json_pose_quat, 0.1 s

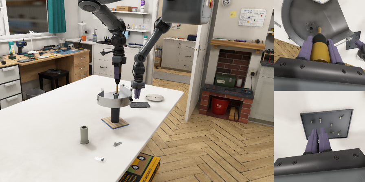R 359 -289 64, 1 3 -100, -73 -68 -3, 9. L 364 3 291, 0 0 -100, 27 -96 0, 36. Base. Camera -260 1127 652, 38 -86 -33, -91 -42 6
{"right": {"position": [0.359, -0.289, 0.064], "rotation": [0.016, -0.917, 0.399, 0.001], "gripper": 0.009}, "left": {"position": [0.364, 0.003, 0.291], "rotation": [0.001, 0.991, 0.136, -0.003], "gripper": 0.036}, "base": [0.000, 0.000, 0.000]}

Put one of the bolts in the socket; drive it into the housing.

{"right": {"position": [0.358, -0.295, 0.048], "rotation": [-0.002, -0.906, 0.422, -0.001], "gripper": 0.019}, "left": {"position": [0.364, 0.003, 0.292], "rotation": [0.001, 0.991, 0.135, -0.002], "gripper": 0.027}}
